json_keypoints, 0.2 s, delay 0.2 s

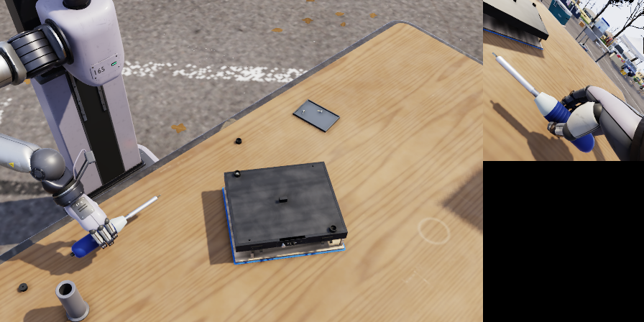R 502 -259 831, 0 13 -99, 100 4 0, 31, tips 13 18 104, 17 62 105, 3 62 105, -10 62 103. Base. Camera 1143 -439 1788, -47 44 -77, 67 75 1
{"arm": {"points": [502.8, -273.9, 949.8, 476.8, -259.7, 830.7, 527.9, -257.8, 830.8], "thumb": [12.9, 18.3, 104.2], "index": [17.1, 61.7, 105.3], "middle": [3.3, 62.4, 105.1], "ring": [-10.2, 62.4, 102.6]}, "base": [0.0, 0.0, 0.000]}

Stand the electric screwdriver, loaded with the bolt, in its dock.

{"arm": {"points": [509.4, -245.1, 1055.3, 489.6, -267.0, 937.6, 525.7, -266.2, 937.0], "thumb": [14.0, 34.2, 100.2], "index": [17.4, 51.7, 103.2], "middle": [3.5, 59.4, 104.7], "ring": [-10.4, 60.3, 101.6]}, "base": [0.1, 0.1, 0.000]}
